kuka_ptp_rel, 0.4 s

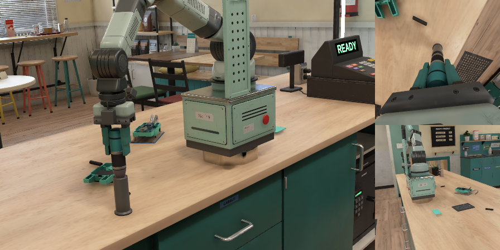R joints -79 51 26 86 -27 49 -5, -58 522 176, 0 0 -100, -87 -50 0, 37. Camera -1038 1251 552, 68 -69 -26, -72 -69 -5

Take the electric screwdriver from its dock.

PTP_REL {A1 1.40, A2 -5.06, A3 2.17, A4 -1.31, A5 2.44, A6 6.25, A7 -1.88}
GRIP(0.0)
